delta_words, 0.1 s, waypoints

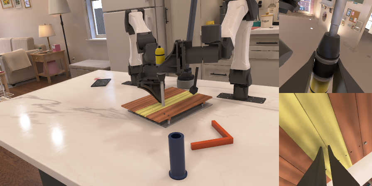R 57 355 922, -3 90 -44, 42 -39 -82, 9. L 53 198 815, -98 -1 22, -22 1 -98, 32. Camera 411, -3 32 95, 100 10 0

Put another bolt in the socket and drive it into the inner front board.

R right 0 tipaway 0 open 1 L up 5 close 5
